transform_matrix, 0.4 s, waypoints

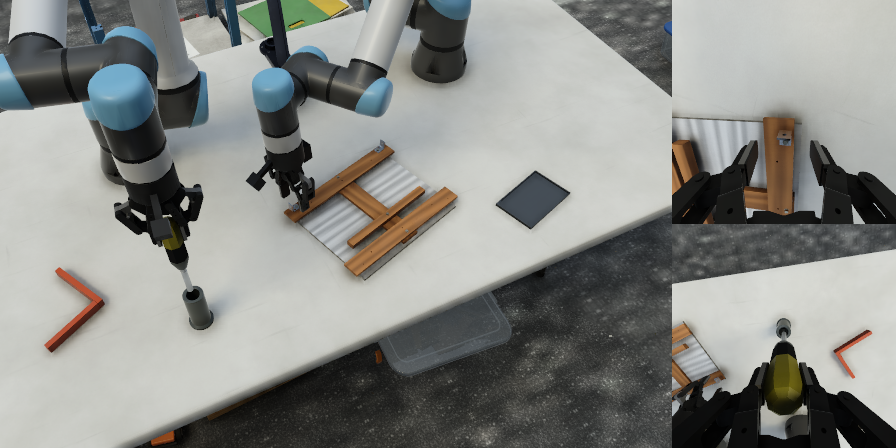R 538 -408 285, 1 0 -100, -14 -99 0, 33. L 372 -136 59, 12 4 -99, -95 -30 -12, 58. Camera 1210 -422 1073, -56 26 -78, 43 90 -1
right matrix: 0.991 -0.135 0.015 0.538 -0.135 -0.991 -0.001 -0.408 0.015 -0.001 -1.000 0.285; gripper: 0.033
left matrix: 0.305 -0.945 0.116 0.372 -0.952 -0.303 0.038 -0.136 -0.001 -0.122 -0.993 0.059; gripper: 0.058

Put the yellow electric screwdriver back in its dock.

right matrix: 0.991 -0.135 0.015 0.539 -0.135 -0.991 0.000 -0.407 0.015 -0.002 -1.000 0.235; gripper: 0.022
left matrix: 0.305 -0.945 0.116 0.372 -0.952 -0.302 0.038 -0.136 -0.001 -0.122 -0.993 0.060
